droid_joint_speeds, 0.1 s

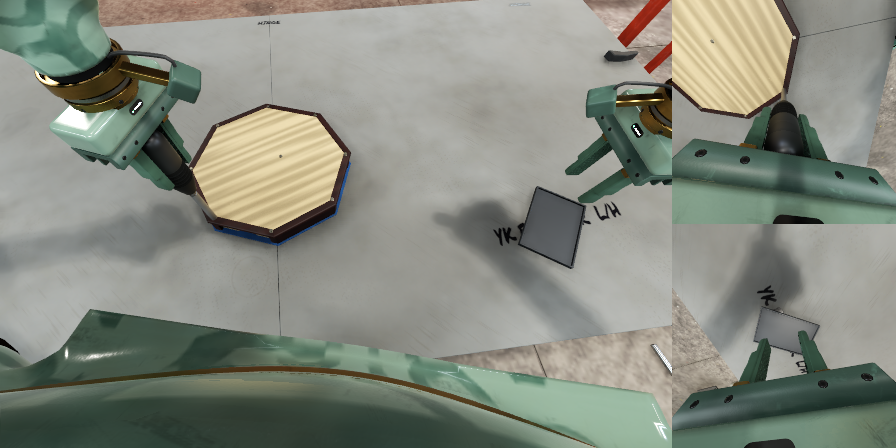R joints 123 66 -117 115 123 -95 155, 455 -330 141, 0 1 -100, 99 17 0, 40. L joints 119 67 -100 137 -116 108 -64, 365 259 188, -1 0 -100, -99 15 1, 36. Torso joints 243. Base. Camera 167 8 495, 43 6 -90, 14 -99 0

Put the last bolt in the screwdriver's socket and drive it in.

[0.00, 0.00, 0.00, 0.00, 0.00, 0.00, 0.00, 0.64, 0.00, 0.00, 0.00, 0.00, 0.00, 0.00, 0.00, 0.87, 0.000, 0.000, 0.000, 0.00]
